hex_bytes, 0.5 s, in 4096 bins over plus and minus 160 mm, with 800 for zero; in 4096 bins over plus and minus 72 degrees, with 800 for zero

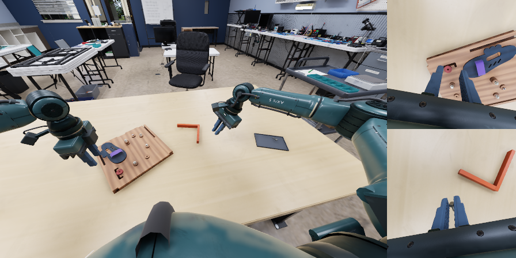R 105 404 440, -36 93 3, -52 -23 82, 11. L -341 370 265, 0 100 0, -20 0 98, 32. Base. Head -12 42. Camera 502, 0 67 75, 100 0 0

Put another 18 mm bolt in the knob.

D479C19DB77099F90AFFF800800800800800800B5E800800800800800
